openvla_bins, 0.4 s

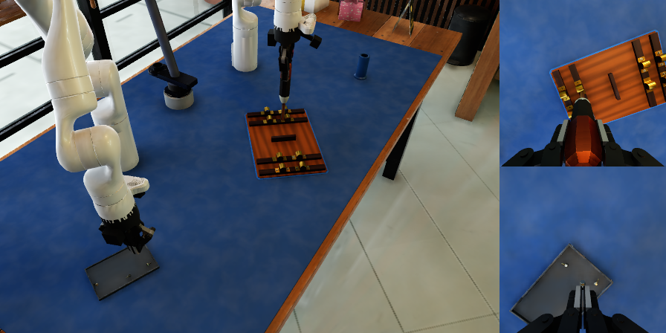R -263 179 946, 5 68 73, 97 13 -18, 2. L 109 -287 1239, 3 72 69, -23 68 -70, 30. Camera 1617, 0 -72 -70

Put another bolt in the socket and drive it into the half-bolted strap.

173 88 142 153 164 134 0 128 128 128 128 128 128 1
